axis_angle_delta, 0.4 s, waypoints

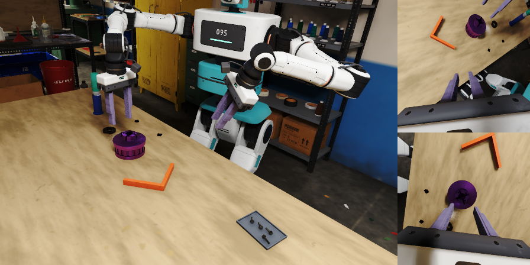R 556 -141 896, -2 1 -100, 100 -3 -2, 61. L 420 180 941, 0 -46 -89, -50 -77 39, 30. Base. Camera 1177 613 1337, -74 -50 -46, -58 81 6

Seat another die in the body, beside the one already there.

right position: -0.6 2.1 0.0; rotation: 0.02 0.04 -1.00 30.5; gripper: 6.2
left position: 0.0 0.0 0.0
base: 0.0 0.0 0.0
